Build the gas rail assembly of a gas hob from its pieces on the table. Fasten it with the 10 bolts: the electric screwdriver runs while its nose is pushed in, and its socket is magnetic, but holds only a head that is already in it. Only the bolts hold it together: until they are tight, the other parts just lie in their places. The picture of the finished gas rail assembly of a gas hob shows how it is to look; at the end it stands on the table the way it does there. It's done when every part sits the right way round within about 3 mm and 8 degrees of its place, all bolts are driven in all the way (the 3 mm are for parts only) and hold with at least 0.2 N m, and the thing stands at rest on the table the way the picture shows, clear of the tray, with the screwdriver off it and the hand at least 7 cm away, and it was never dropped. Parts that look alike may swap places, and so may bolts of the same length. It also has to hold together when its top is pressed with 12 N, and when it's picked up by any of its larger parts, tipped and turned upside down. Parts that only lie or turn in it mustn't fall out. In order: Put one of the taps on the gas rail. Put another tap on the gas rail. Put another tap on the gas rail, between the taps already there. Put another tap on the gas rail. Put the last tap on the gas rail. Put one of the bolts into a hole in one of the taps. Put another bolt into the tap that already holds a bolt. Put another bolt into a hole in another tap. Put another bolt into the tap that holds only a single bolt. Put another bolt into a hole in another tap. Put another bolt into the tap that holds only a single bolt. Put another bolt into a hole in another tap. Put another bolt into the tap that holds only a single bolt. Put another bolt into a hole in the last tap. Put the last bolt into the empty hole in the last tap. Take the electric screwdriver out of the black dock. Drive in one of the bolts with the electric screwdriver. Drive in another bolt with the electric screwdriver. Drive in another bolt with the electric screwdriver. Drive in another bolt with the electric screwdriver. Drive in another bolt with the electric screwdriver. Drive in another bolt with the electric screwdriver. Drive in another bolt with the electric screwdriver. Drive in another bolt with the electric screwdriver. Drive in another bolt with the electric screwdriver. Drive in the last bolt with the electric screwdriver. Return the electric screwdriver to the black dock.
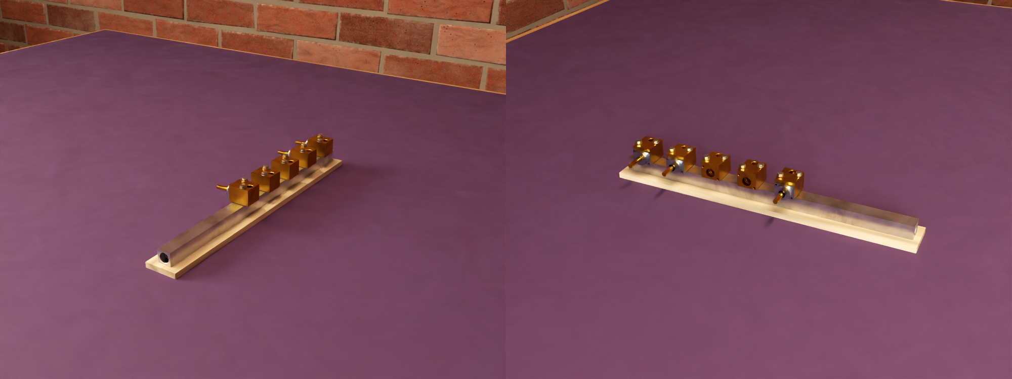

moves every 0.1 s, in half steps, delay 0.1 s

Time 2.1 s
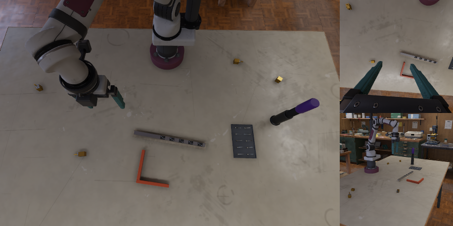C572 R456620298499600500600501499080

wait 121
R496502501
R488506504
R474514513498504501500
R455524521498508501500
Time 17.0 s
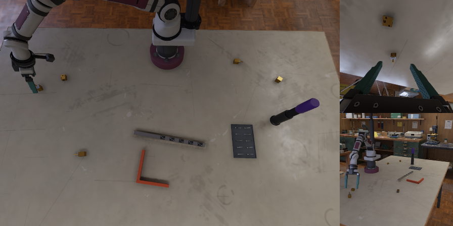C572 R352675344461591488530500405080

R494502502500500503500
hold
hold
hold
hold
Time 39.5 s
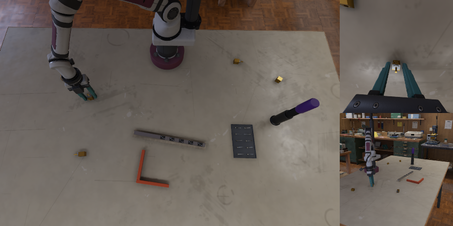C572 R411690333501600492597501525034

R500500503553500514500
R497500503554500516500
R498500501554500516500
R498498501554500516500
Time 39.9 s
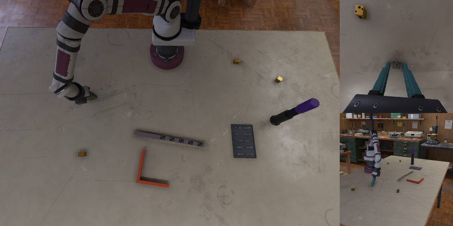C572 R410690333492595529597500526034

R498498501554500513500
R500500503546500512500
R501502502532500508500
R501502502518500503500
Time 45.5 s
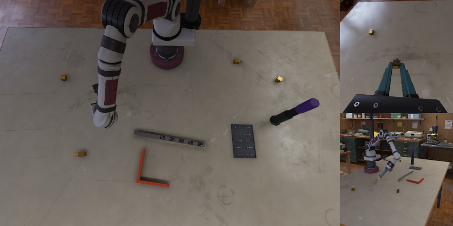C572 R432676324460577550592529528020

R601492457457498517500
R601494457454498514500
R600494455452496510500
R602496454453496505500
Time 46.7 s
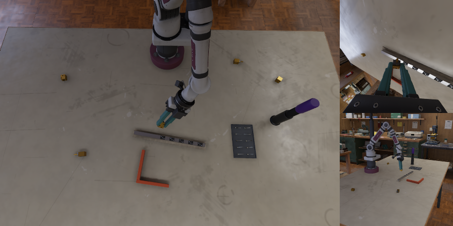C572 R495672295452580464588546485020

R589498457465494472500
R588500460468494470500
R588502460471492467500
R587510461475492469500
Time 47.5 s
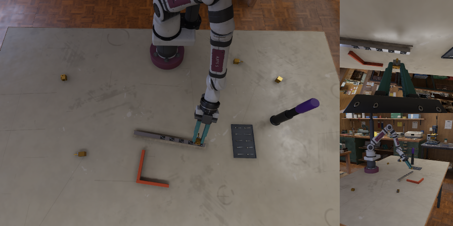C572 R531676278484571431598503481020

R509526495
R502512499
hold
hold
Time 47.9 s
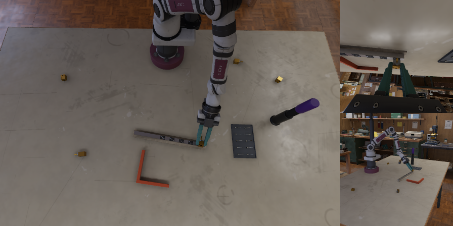C572 R534682277486570430598501481020

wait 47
R498502501
R500504503
R500506503
R500506500
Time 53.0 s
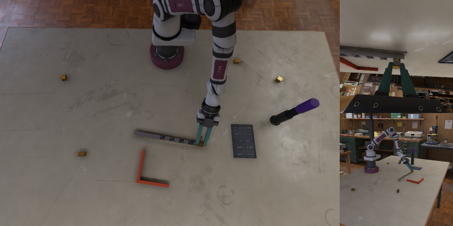C572 R534683277486570430598501481020

R500506500
R500506500
hold
hold
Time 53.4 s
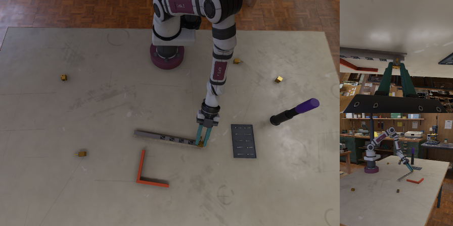C572 R534684277486570430598501481020

R500502500
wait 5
R500502500500500500514
R500502500500500500508
hold
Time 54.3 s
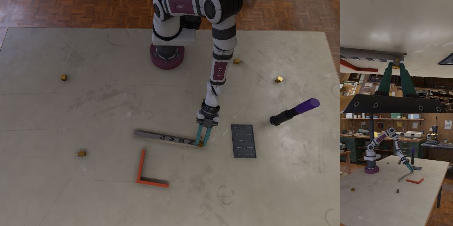C572 R534684277486570430598501481027

hold
hold
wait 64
R500496500
R500490500
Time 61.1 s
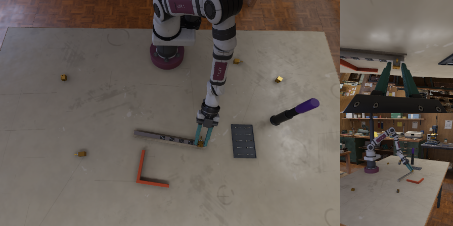C572 R534684277486570430598501481028

R501474502
R505454503
R526446520502496506500
R551448541506492513500
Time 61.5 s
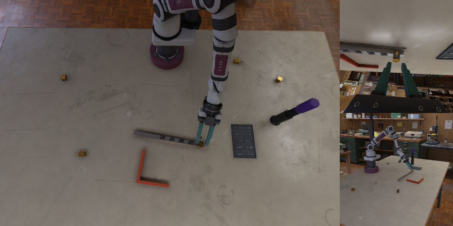C572 R535677278486570430598501482028

R567462554509488521500
R572478558513484526516
R575488558517482527500
R576492559521478526500
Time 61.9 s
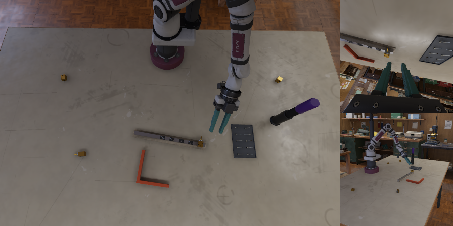C572 R549670290482573434598518492035

R576492562524474524500
R580492564526472520500
R581492566527470517500
R582492567528466513500
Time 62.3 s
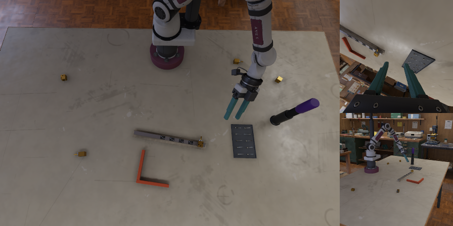C572 R566668303480580443593534515044

R585492567529462510500
R585492567529460507500
R585490567530456502500
R585488567529454497500
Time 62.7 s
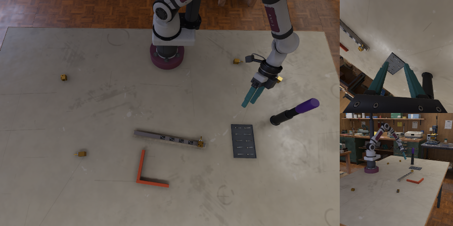C572 R584666318488589456582534546044

R582490567526452494500
R582492567524450491500
R581492566521450488500
R580492564519450485500
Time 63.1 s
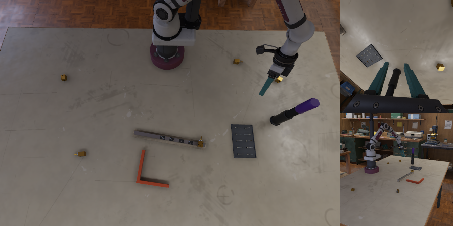C572 R601663332505596471561521577044

R580492564516448482500
R579494562512448480500
R577498561510450477500
R576506559508452475500
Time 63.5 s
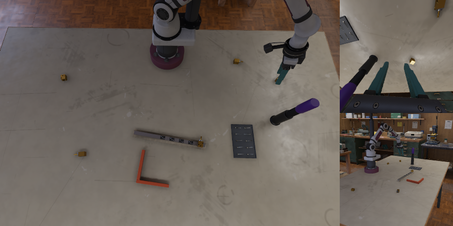C572 R618662346524596486530507595044

R571518556507458477500
R564530551504466479500
R549538538502478486500
R528540521501488492500
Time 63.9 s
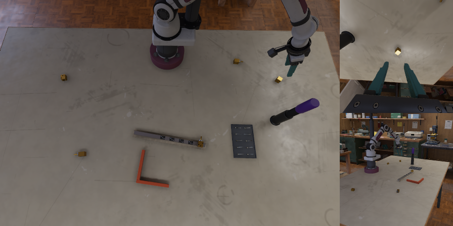C572 R632666357540591498503501600044

R512532511
R504518505
R501508502
hold
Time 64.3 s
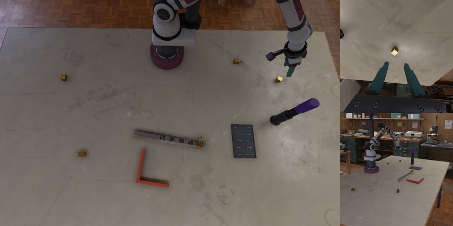C572 R635672359543590500500500600044

hold
hold
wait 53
R500500500500498500490
R500504500500494500500
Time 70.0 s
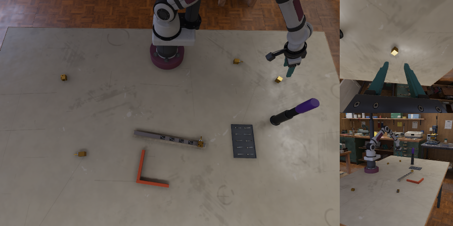C572 R635672360543590500500500600044

R500510497500488503500
R502514496496472508500
R502516496495458509500
R499518496493452511500
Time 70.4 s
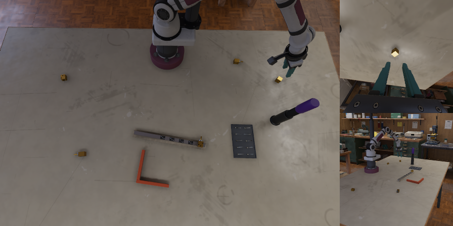C572 R635674359539592505484502599034

R499518496493450511500
R499520496494450512500
R499520496494450512500
R500518497495450509500
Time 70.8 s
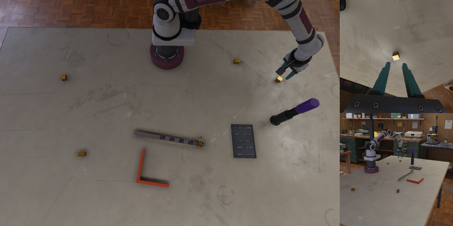C572 R634678358527595513449502586034

R500520497495450509500
R500524497495456509500
R502524499495466507500
R502520499498482504500
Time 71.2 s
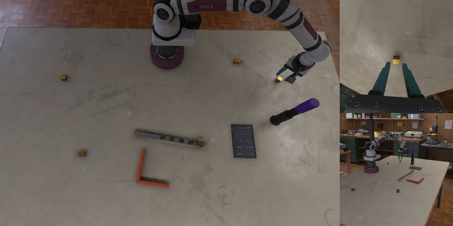C572 R634683357514597517423500564034

R502512499498494501500
R502506499
R500502500
hold
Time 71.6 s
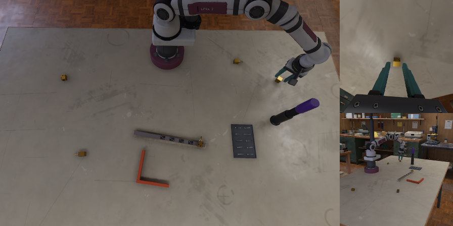C572 R634685357512598517420500559034

hold
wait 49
R500506500
R498514501
R498518501
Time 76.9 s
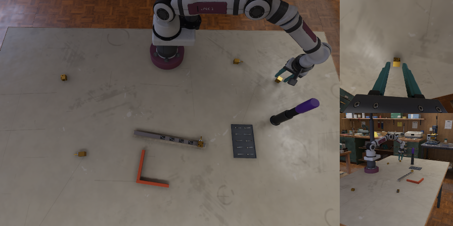C572 R634686357513598517420500560034

R500520500
R502516499
R500510500
R500506500
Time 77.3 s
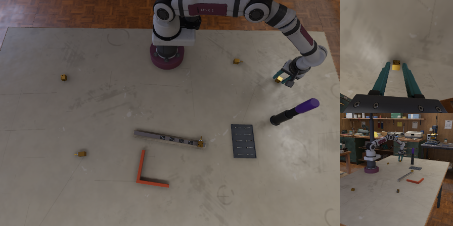C572 R634690357512598517420500560034

hold
hold
R500500500500500500466
hold
hold
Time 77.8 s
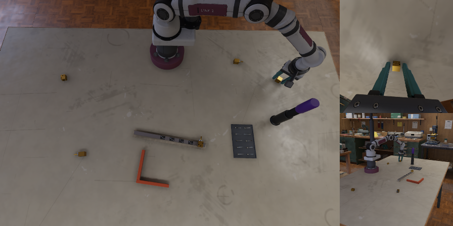C572 R634690357512598517420500560034

hold
hold
hold
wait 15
R500496500
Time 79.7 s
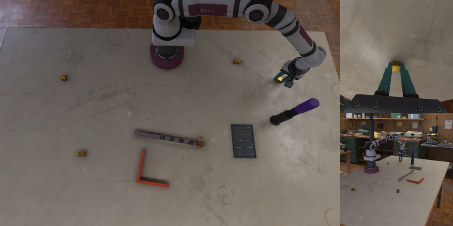C572 R634690357512598517420500560020

R497490500
R491482495500512500500
R486474488500526500500
R483478485501538502500
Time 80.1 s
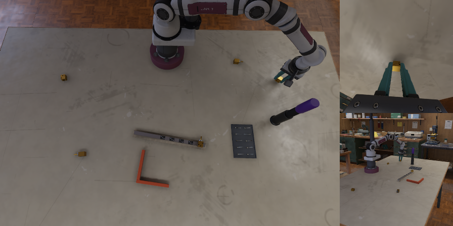C572 R633688357514598516424500565020

R483490485501548502500
R483498485501552502500
R483498485500552500500
R483498485500552500500
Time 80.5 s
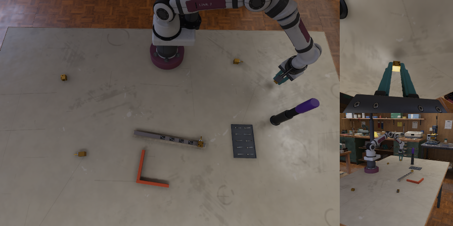C572 R629686353519598511451500587020

R483498485501552502500
R483498485500554503500
R484498487498554501500
R483500488500552500500
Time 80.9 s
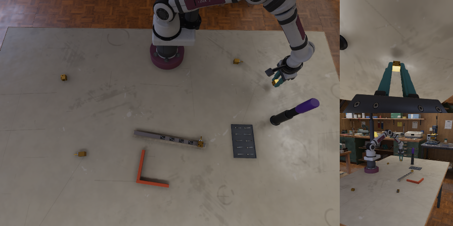C572 R626685350521598502489500599020

R483500488501552502500
R483500485501554502500
R485500484500554500500
R483500485500554500500
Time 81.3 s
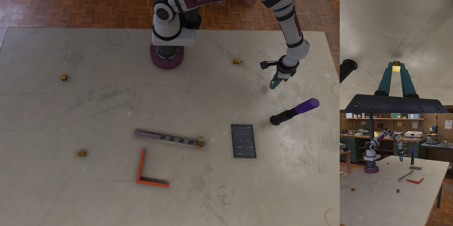C572 R623685347520598495528500596020

R484500487500552503500
R484500487500552503500
R483500485500554500500
R483500485500554500500
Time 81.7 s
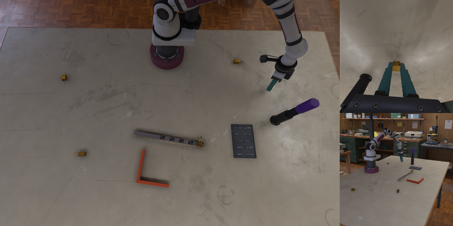C572 R619685344516598487563500578020

R483500485500554500500
R483500485500554500500
R483500485500552500500
R483500485500552500500
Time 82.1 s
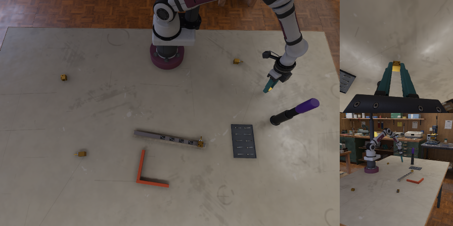C572 R616685341510598482588500547020

R483500485500554500500
R484500487500554500500
R484500487498552501500
R483500485498552501500
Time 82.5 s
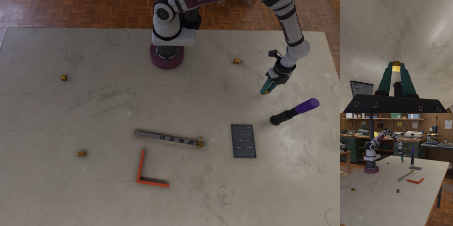C572 R612685337502598479600500509020

R483500485500554500500
R483502485500554500500
R483504485500552500500
R482510484500544500500
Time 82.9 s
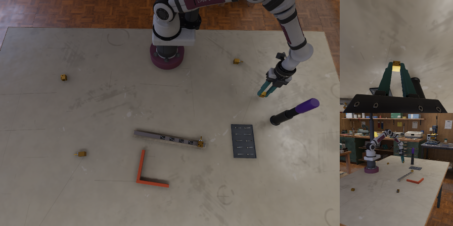C572 R609686334494598480595500470020

R482516484500536500500
R487516490500522500500
R495510497
R499506498
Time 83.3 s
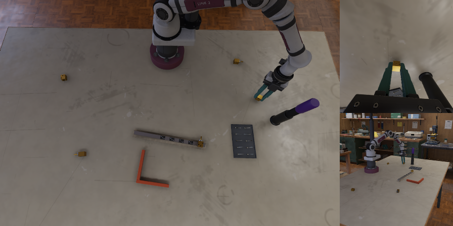C572 R605689331489598482586500449020

R500502500500500500500
hold
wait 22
R500502500
R500506500
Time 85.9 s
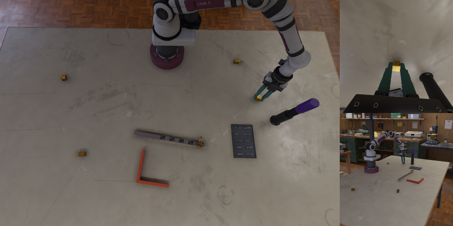C572 R605689331489598482586500449020

R500508500
R500506500500500500514
hold
hold
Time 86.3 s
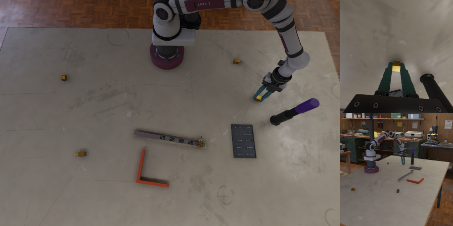C572 R605690331489598482586500449020

R500502500
hold
R500500500
hold
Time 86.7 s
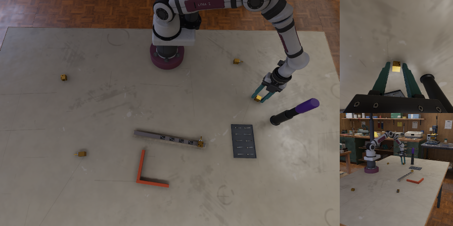C572 R605691331489598482586500449034

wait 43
R500500500505500496500
R500500500511500494500
R500500500523500487500
R500498500535500480500
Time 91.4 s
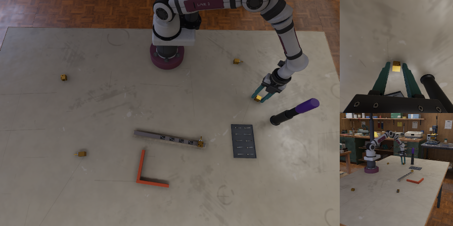C572 R605691331492599487586500449034

R500498500542500476500
R500498500546500474500
R500498500546500474500
R500498500546498474500
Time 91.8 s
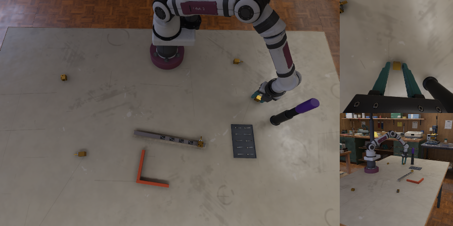C572 R605690332510598518586500449034

R501498502547498472500
R500500500547500472500
R500500500547500472500
R500498500547500472500
